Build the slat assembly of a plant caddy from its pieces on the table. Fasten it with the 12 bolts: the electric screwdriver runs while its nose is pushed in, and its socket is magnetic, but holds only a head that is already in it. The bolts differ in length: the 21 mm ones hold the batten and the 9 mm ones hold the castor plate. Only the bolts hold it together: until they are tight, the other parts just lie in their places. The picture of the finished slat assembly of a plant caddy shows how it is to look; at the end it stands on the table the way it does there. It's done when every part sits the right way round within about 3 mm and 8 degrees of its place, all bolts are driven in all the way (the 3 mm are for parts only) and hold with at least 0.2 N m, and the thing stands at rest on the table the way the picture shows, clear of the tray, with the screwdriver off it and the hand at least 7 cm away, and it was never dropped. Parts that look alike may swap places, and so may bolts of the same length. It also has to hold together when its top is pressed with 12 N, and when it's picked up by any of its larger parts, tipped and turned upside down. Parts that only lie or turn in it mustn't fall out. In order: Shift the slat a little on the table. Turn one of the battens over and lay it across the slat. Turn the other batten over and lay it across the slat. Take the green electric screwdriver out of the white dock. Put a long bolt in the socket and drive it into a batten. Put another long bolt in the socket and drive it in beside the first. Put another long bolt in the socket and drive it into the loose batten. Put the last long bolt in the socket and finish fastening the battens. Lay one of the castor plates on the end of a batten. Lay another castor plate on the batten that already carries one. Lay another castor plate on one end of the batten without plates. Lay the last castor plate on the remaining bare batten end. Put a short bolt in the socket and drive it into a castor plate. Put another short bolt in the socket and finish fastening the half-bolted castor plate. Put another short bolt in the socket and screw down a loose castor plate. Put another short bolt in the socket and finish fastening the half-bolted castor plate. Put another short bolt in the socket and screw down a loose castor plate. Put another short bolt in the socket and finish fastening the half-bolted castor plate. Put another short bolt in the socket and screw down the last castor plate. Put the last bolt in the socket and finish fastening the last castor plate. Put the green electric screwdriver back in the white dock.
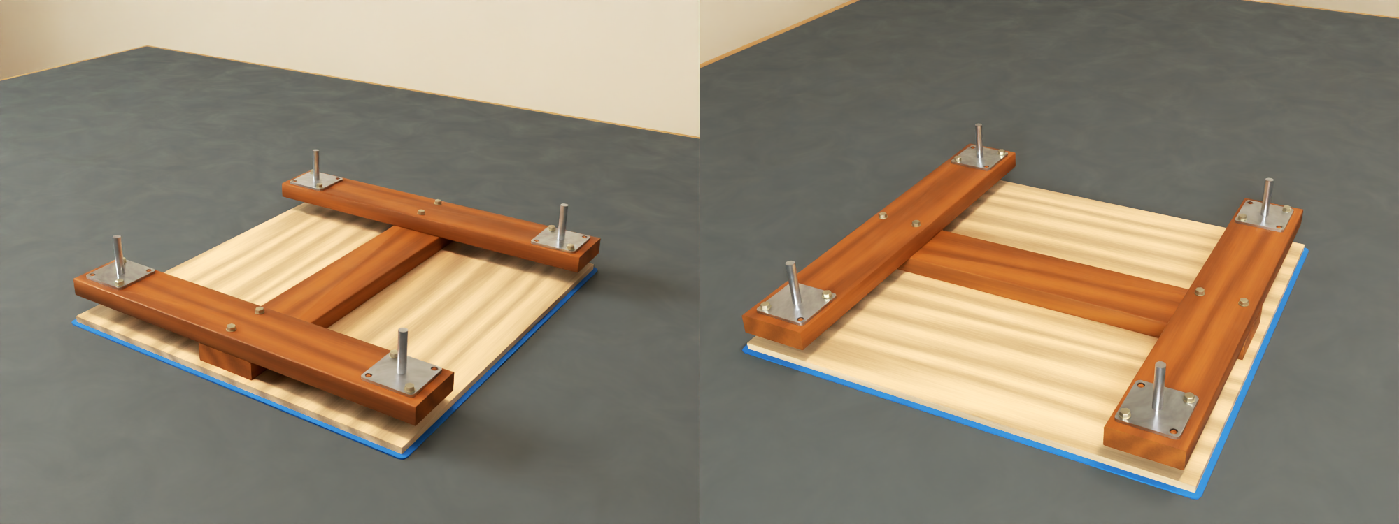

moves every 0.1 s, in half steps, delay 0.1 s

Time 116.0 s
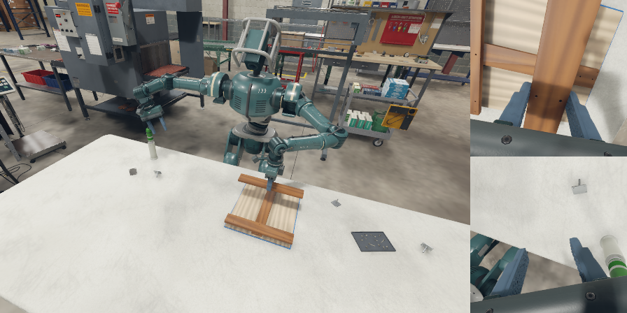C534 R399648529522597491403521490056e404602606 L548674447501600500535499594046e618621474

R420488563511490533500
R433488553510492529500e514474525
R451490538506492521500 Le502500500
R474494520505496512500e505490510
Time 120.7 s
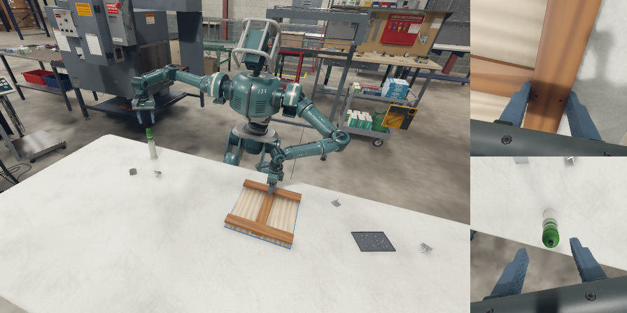C534 R383645541499600499401499483056e407594612 L556700469500600501535499594046e628630483

L500508500
L500506500
L500506500
L500506500
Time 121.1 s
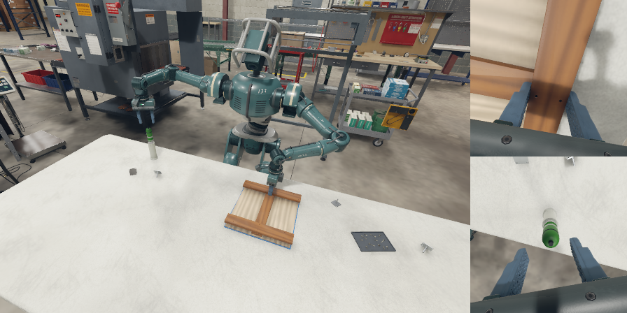C534 R383645541499600499401499483056e407594612 L556702469500600501535499594046e628631483

hold
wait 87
L500504500500500500518
R498512504
R495528508
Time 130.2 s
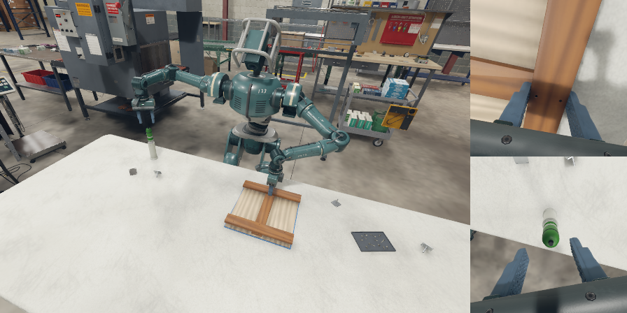C534 R383645541499600499401499483056e407594613 L556702469500600500535500594053e628631483

R495540510
R496548506
R498552502 L500484498
R500552502 L500464498500500500540
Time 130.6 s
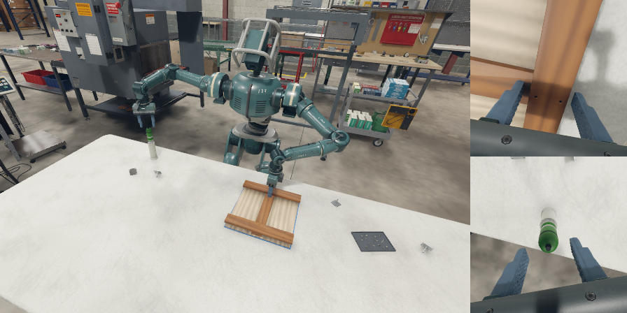C534 R382655543499600499401499483056e407593613 L556702469500600500535500594064e628631483

R500552502 L498444498500500500540
R502554502 L496430498500496500540e503470490
R500548500 L495446492500476500536
R500536500 L495476488500454500500
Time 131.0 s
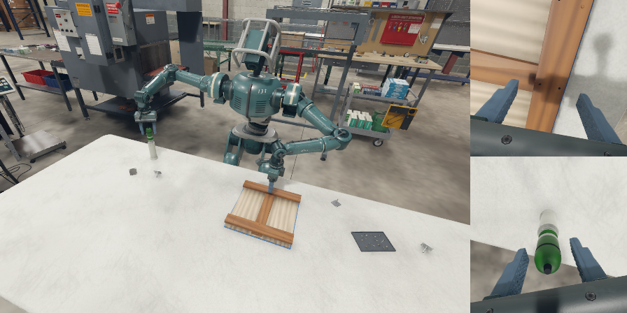C534 R383667543499600499401499483056e406595612 L555689468500600500531500595088e629626482

R500528500 L493494483502444500500
R502524500500500500460 L492498481502442500500
R500516498500500500460 L488498481500442500500
R500504500500500500460 L488498481500442500500
